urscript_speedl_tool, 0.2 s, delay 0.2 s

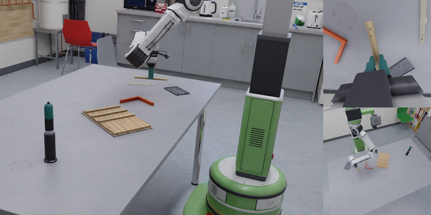R -24 576 2120, 0 100 0, 6 0 100, 15. Base. Camera 682, 2 34 94, 100 -7 0

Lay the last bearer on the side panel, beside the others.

speedl(in_tool([0.101, -0.205, -0.002, 0.00, -0.03, -0.30]), a=5)
rq_move(228)
set_base([0.000, 0.000, 0.00])
